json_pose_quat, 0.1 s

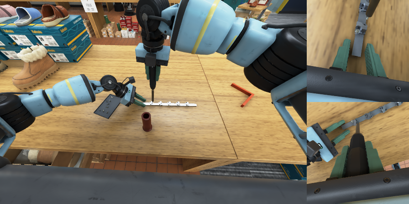R 553 23 968, -1 1 -100, -17 -99 -1, 27. L 557 78 779, 1 -74 -67, -100 -2 0, 28. Base. Camera 205 3 1252, 60 3 -80, 5 -100 0
{"right": {"position": [0.553, 0.023, 0.968], "rotation": [0.005, -0.996, 0.086, 0.006], "gripper": 0.027}, "left": {"position": [0.557, 0.078, 0.779], "rotation": [0.283, 0.654, -0.640, 0.288], "gripper": 0.028}, "base": [0.000, 0.000, 0.000]}

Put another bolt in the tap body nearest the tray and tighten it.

{"right": {"position": [0.553, 0.023, 0.957], "gripper": 0.000}, "left": {"position": [0.556, 0.077, 0.777], "rotation": [0.284, 0.654, -0.640, 0.289], "gripper": 0.000}}
